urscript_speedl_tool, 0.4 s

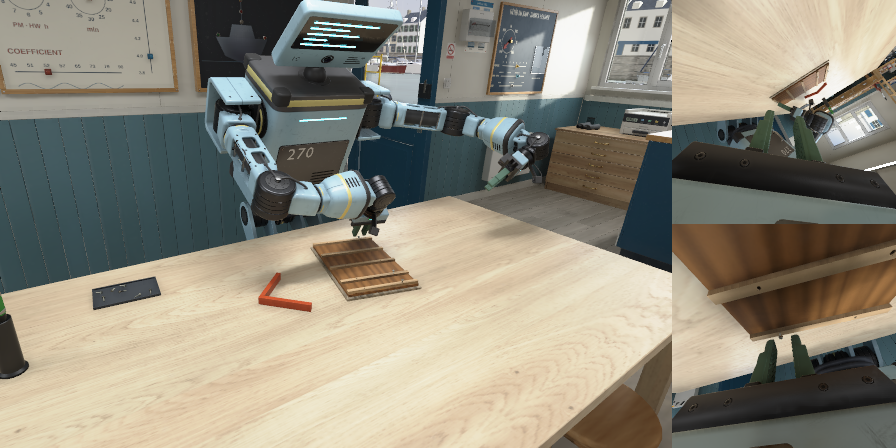R 92 510 1223, -20 82 54, -94 0 -34, 21. L 517 362 1300, -76 56 -32, -11 -60 -79, 28. Base. Camera 1321, 1 37 93, 100 -3 0

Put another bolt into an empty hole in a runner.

speedl(in_tool([0.000, 0.158, -0.055, -0.15, 0.06, 0.52]), a=5) # right
rq_move(185) # right
speedl(in_tool([0.000, 0.000, 0.000, 0.00, 0.00, 0.00]), a=5) # left
rq_move(190) # left
set_base([0.000, 0.000, 0.000])
